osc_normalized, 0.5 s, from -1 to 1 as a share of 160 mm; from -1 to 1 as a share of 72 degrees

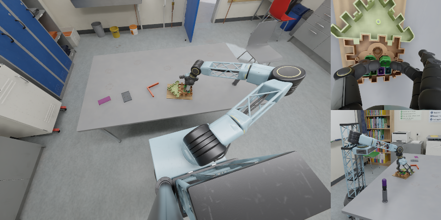R 649 -193 48, 24 10 -97, 93 -32 19, 23, tips 0 -26 158, 30 95 176, 0 20 160, -30 94 177. Base. Camera 3 186 881, 47 -13 -88, -26 -96 0

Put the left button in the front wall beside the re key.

[0.007, 0.015, 0.002, -0.082, 0.028, -0.017, 0.90, 0.000, 0.000, 0.000, 0.000, 0.000, 0.000, 0.000, 0.000, 0.000, 0.000, 0.000, 0.000, 0.000, 0.000, 0.000]
